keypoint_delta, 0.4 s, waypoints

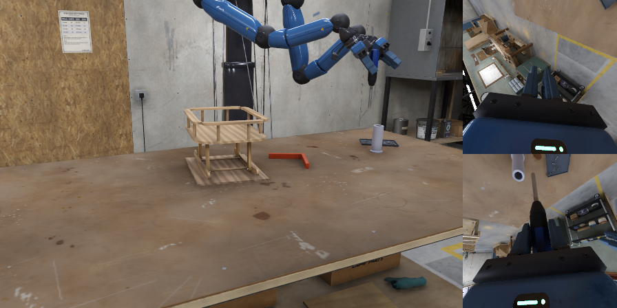R 553 90 1576, 60 79 -13, 22 0 97, 36. L 706 73 1731, 66 58 -48, -5 67 74, 14. Base. Camera 406, 0 26 96, 100 0 0

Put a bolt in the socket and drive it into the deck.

R491490480509499535493500465 L505517489485515505493515506 B500500501
